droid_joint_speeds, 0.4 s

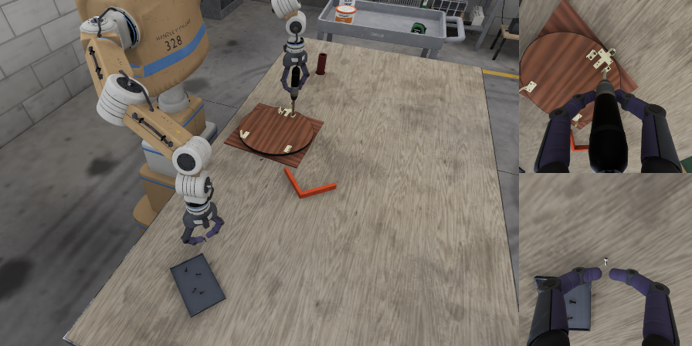R joints 90 48 -123 53 -61 19 46, 430 -527 18, 1 1 -100, 59 81 1, 9, tips 0 -13 130, 0 12 130. L joints 114 1 -128 73 -57 28 30, 480 123 154, 7 -1 -100, 70 71 4, 23, tips 0 20 146, 0 -20 146. Torso joints 474. Base. Camera 763 -961 824, -25 65 -71, 93 37 1

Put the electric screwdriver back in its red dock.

[0.00, 0.01, 0.00, 0.01, 0.00, -0.01, 0.00, 0.93, 0.000, 0.000, 0.000, 0.000, 0.000, 0.000, 0.03, 0.00, 0.01, 0.00, -0.02, 0.02, -0.01, 0.93, 0.000, 0.000, 0.000, 0.000, 0.000, 0.000, 0.001, 0.000, 0.000, 0.000]
